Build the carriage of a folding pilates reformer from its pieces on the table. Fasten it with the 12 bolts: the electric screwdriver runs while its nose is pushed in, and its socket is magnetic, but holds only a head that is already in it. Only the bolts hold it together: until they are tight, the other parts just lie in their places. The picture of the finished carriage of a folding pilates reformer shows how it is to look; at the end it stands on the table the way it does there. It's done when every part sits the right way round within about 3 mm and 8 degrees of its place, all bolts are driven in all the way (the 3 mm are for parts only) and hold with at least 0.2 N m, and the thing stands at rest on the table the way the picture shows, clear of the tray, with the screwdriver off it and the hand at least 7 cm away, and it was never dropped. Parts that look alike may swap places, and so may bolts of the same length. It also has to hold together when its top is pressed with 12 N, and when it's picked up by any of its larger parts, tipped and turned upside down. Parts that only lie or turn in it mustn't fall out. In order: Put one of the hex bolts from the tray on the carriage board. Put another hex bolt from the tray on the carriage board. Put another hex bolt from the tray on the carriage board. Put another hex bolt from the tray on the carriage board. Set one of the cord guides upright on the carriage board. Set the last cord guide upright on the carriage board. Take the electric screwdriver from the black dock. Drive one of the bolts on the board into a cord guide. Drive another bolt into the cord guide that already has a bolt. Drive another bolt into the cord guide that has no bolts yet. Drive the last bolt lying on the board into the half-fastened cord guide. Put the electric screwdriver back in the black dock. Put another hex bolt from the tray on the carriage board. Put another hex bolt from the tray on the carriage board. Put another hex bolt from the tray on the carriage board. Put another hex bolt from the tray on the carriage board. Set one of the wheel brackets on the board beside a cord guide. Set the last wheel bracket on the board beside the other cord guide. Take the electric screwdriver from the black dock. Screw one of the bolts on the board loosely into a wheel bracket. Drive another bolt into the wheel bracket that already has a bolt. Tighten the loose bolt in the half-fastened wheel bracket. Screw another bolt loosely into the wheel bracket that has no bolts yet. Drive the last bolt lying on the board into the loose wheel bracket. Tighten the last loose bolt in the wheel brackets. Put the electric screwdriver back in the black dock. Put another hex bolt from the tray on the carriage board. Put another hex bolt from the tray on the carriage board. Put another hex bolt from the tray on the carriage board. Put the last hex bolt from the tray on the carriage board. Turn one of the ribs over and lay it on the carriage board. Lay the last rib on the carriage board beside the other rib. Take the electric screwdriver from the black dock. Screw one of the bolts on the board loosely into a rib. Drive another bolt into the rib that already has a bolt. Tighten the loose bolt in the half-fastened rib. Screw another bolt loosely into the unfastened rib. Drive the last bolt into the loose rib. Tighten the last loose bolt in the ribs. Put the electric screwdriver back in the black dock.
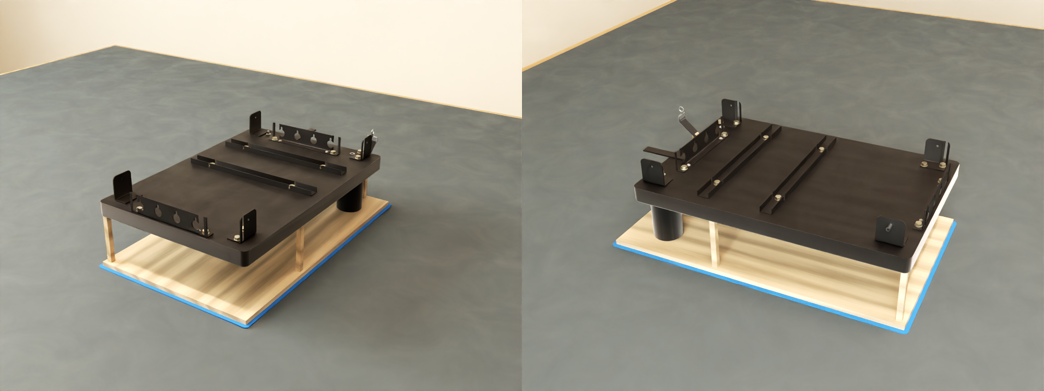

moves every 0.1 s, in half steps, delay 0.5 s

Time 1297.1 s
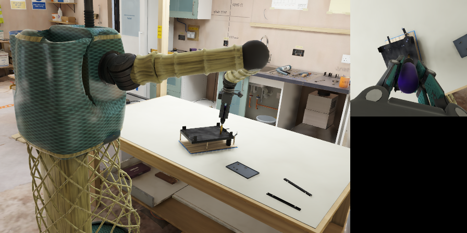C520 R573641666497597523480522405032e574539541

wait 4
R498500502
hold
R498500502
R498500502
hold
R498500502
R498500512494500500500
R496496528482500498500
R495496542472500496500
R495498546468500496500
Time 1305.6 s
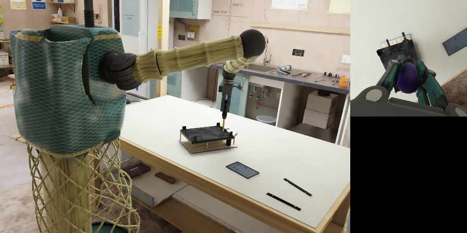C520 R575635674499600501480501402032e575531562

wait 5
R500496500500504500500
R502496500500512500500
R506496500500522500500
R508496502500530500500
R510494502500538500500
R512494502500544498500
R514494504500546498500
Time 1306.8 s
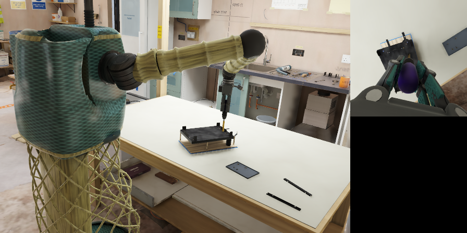C520 R576635674499600501477501403032e575531562

R514494504500548500500
R514494502500548500500
R514494502500548500500
R514494502500546500500
R514494502500544500500
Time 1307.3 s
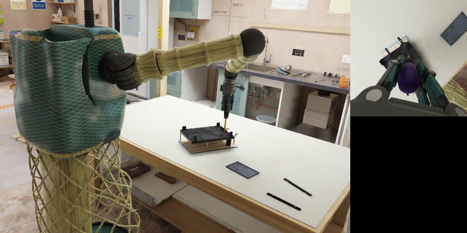C520 R579634674500600502445501416032e575529563

R510496502500538500500
R508500502500530500500
R506502500500520498500
R502502500500510498500
R498498502500504500500
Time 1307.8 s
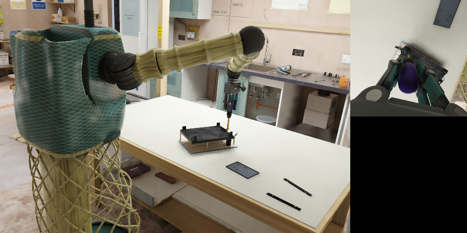C520 R583633675500600502414501449032e574527564

hold
hold
R500498500
hold
hold
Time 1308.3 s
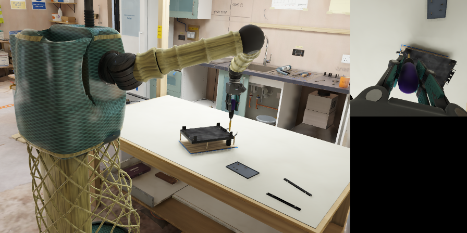C520 R585634675501600502405501468032e574527565

hold
hold
hold
hold
hold
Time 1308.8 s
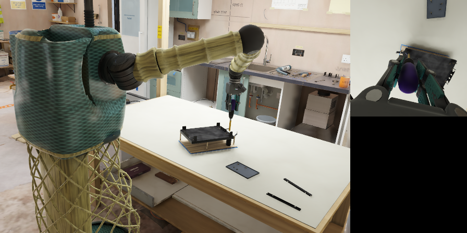C520 R585634675501600502405501468032e574527565

hold
R498502500
R496508500
R496516498
R498518498
R500514498
R498508500
R498502500
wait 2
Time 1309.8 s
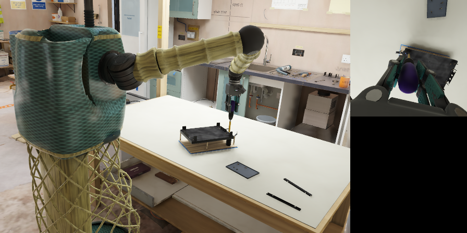C520 R585637675501600502405501468032e574528566

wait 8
R498498500
R496498500
R496500500
R498500500
R498500500
R498500500
R498500500
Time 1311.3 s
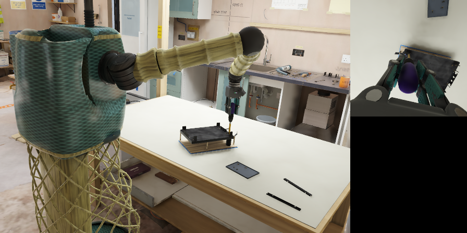C520 R585639675501600502405501468032e575529566

R498500498
hold
R500500498
R500500498
hold
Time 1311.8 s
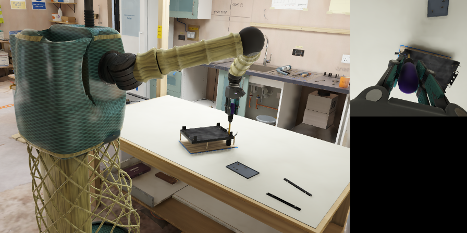C520 R585640675501600502405501468032e575529566

R498500498
hold
R498500500
R498500502
hold
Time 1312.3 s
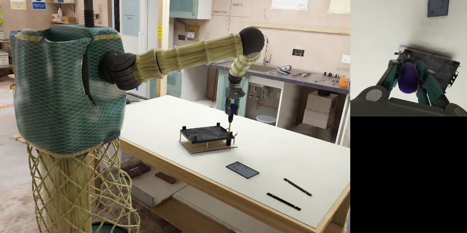C520 R585640674501600502405501468032e575529565

hold
hold
hold
Re498492506
hold
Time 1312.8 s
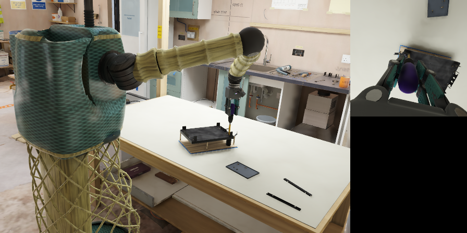C520 R585640674501600502405501468032e575529566

hold
hold
R500500500
hold
hold
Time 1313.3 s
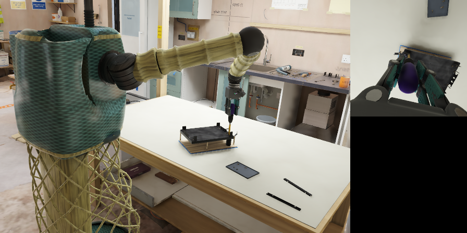C520 R585640674501600502405501468032e574528566

hold
hold
hold
hold
hold
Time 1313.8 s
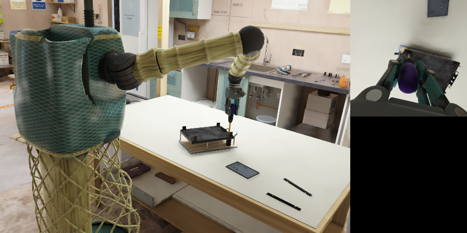C520 R585640674500600502405501468032e574528566

hold
hold
hold
hold
hold
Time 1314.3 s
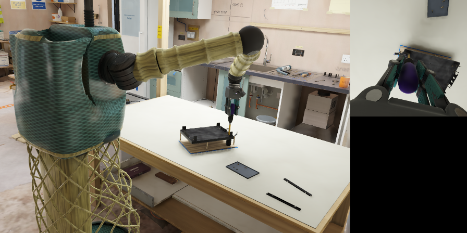C520 R585640674501600502405501468032e574528566

hold
hold
hold
hold
hold
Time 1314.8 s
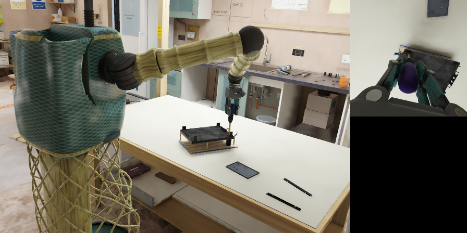C520 R585640674501600502405501468032e574528566

hold
hold
hold
hold
hold
